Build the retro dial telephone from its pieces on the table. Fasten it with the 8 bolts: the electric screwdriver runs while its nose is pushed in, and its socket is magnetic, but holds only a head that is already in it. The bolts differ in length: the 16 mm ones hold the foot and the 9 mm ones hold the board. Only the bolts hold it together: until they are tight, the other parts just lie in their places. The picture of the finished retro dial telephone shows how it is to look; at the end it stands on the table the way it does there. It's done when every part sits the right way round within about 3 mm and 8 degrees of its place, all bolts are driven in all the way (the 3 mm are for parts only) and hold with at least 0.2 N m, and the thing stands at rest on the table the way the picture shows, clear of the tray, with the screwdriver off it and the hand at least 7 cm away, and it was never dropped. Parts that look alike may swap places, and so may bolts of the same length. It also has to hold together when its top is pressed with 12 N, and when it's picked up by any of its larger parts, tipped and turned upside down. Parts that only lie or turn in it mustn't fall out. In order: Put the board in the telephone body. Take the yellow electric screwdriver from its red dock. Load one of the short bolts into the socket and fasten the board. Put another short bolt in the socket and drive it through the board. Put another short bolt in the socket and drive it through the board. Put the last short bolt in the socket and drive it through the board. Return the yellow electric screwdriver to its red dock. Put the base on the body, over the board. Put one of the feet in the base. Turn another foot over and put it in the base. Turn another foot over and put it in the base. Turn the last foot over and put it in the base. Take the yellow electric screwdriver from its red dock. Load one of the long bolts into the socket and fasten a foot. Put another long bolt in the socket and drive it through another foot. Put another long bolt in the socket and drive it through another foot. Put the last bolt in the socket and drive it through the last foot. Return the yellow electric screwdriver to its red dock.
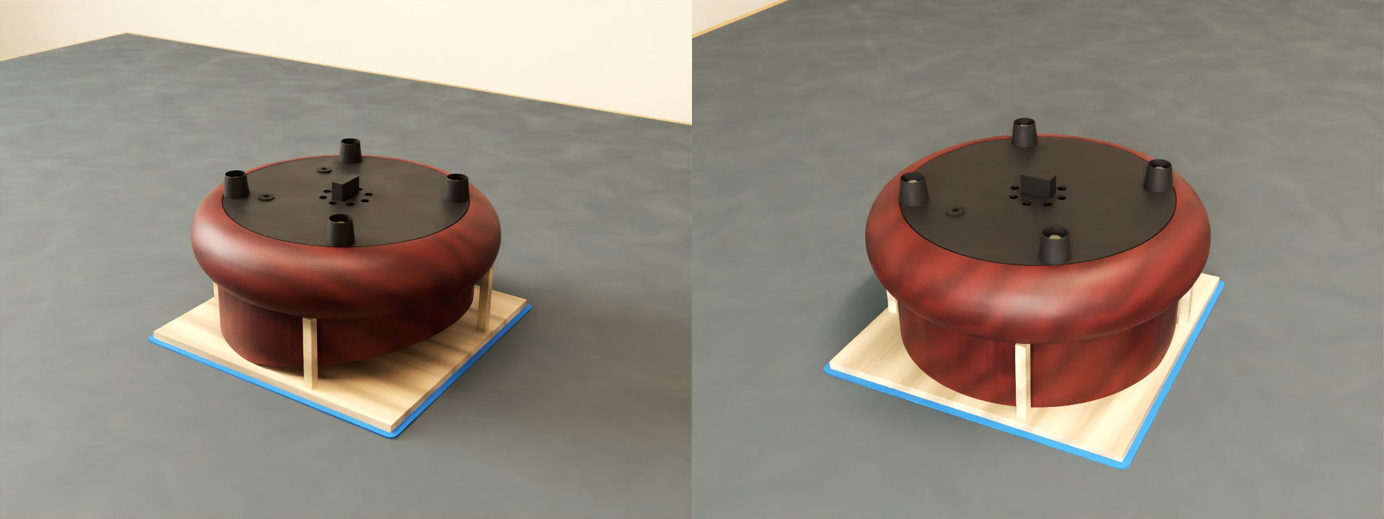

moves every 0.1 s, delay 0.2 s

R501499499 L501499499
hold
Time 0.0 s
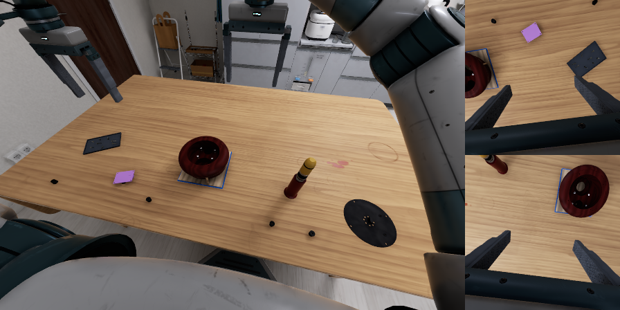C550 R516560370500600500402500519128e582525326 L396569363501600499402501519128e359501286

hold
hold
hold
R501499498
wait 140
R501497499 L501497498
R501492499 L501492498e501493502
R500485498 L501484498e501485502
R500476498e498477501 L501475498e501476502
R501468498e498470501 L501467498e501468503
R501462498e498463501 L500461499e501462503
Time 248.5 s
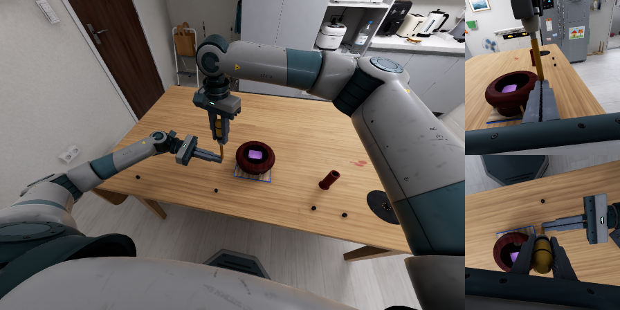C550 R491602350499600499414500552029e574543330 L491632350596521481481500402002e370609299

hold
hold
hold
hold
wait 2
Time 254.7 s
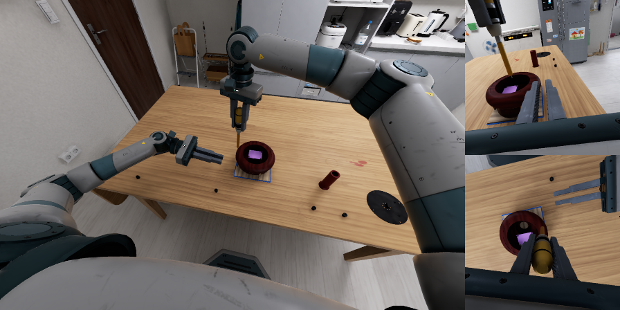C550 R511604369499600499414500552029e586545329 L491632349596520482481501402014e370609298

R536519531
R527524522
R517528514
R509531506
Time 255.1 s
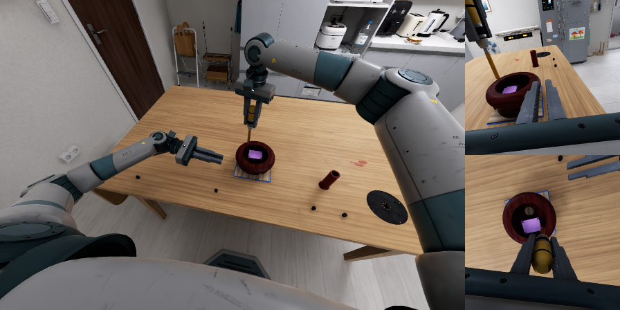C550 R522610379499600499414500552029e590549328 L491632349596520482481501402014e370609298

R505531502
R502526499
R501518499
R500509499
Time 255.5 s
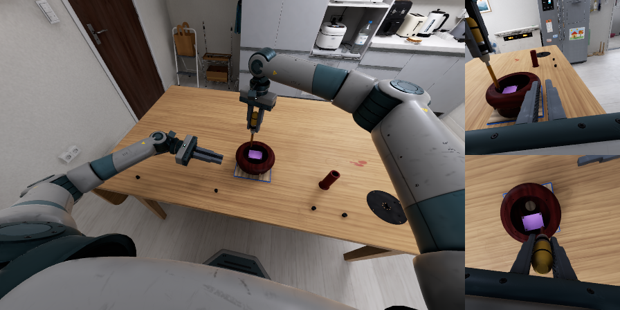C550 R525620381499600499414500552029e591554327 L491632349596520482481501402014e370609298

R500504498
hold
R501499498
hold
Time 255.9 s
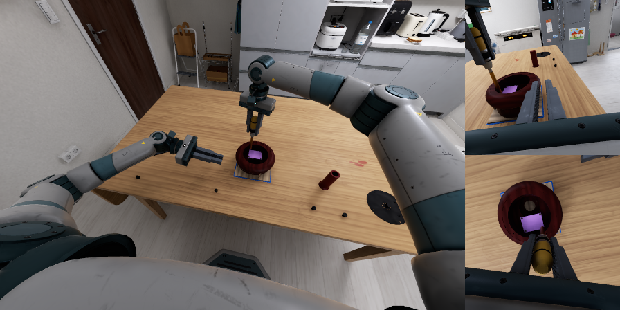C550 R524623381499600499414500552029e591556327 L491632349596520482481501402014e370609298

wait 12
R501499499
R500501500
R500502501
R500503501
R500503500
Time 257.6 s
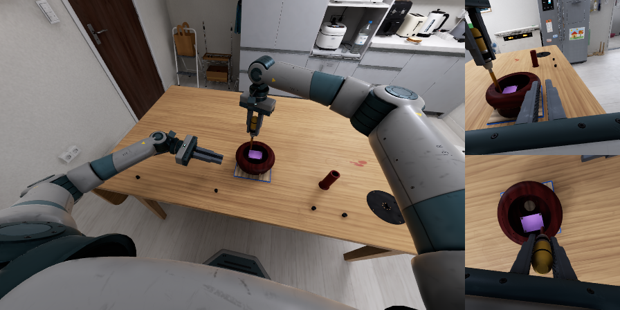C550 R524624382499600499414500552029e591556328 L491632349596520482481501402014e370609298

R501503500
R501503499
R501502499
R501502499
